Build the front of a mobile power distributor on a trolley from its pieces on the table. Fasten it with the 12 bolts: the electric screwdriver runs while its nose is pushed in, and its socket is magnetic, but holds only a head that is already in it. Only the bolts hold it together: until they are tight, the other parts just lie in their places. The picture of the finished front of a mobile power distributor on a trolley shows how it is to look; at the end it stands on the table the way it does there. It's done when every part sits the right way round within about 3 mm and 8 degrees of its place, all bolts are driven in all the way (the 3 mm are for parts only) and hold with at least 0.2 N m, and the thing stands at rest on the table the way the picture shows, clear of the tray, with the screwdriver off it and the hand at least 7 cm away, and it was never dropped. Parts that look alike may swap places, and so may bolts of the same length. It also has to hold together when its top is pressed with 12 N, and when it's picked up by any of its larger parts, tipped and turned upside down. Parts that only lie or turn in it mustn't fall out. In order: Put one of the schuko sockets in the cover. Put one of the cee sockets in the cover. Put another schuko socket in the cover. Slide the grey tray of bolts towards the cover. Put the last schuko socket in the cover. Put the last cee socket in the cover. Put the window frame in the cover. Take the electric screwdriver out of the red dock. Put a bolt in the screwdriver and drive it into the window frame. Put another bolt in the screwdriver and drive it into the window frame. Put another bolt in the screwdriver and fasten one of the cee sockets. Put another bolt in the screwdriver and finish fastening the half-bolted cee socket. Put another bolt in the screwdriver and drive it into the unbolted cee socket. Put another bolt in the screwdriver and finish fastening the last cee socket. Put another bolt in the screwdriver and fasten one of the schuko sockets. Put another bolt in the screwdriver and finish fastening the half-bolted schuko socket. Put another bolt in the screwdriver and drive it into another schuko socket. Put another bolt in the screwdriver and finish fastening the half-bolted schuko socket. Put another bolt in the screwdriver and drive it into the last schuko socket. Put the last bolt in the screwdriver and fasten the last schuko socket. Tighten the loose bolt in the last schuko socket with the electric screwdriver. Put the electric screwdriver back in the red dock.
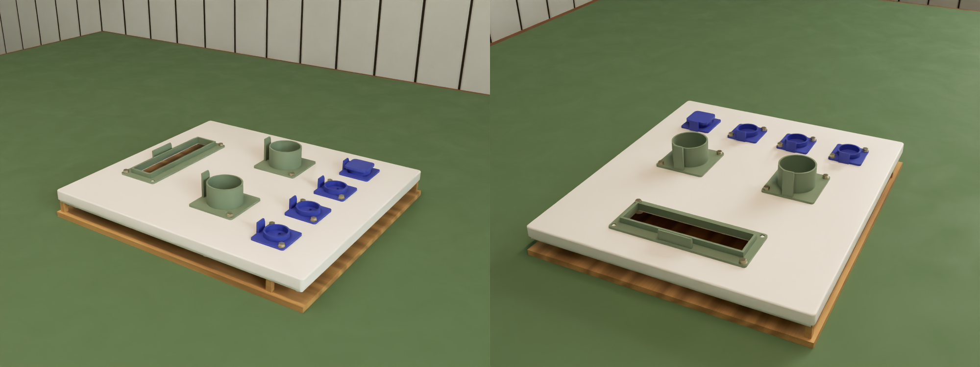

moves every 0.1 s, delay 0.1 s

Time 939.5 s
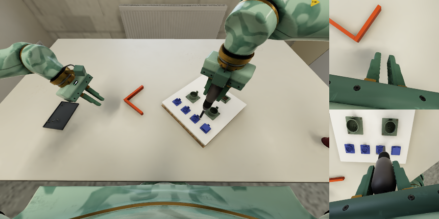C558 R536580313500600500581500442034e606518291 L422602323542591496469510405014e366530265 E500558

L443501495502505512500e492496480
L443502495502505512500
L444504495502505512500
L445509495502505512500
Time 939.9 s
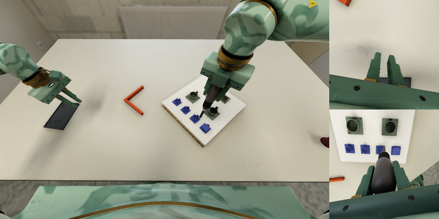C558 R536581314500600500581500442034e606519292 L398603322526597498461509408014e363531257 E500558

L446513496501505512500
L449518496501505511500
L453525495501504510500
L460528496501504509500
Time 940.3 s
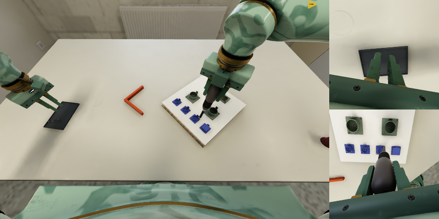C558 R536581314500600500581500442034e606519291 L375609321511599499454504411014e361533252 E500558

L469528498501503507500
L478525498501502505500
L488520499
L495513499500500502500e500507502
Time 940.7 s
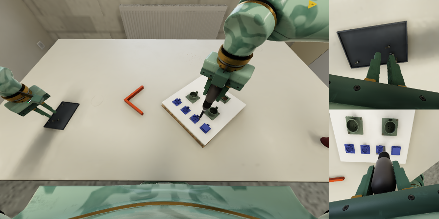C558 R536581314500600500581500442034e606519291 L363620320502600500450501413014e362535254 E500558

L498506499500500501500
hold
hold
hold
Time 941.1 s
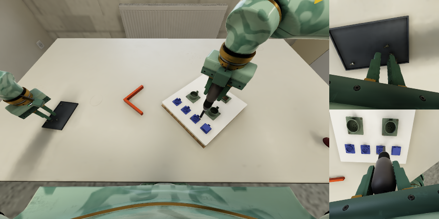C558 R536579313500600500581500442034e606518291 L363621319501600500450500413014e362535253 E500558

hold
hold
hold
R500498499
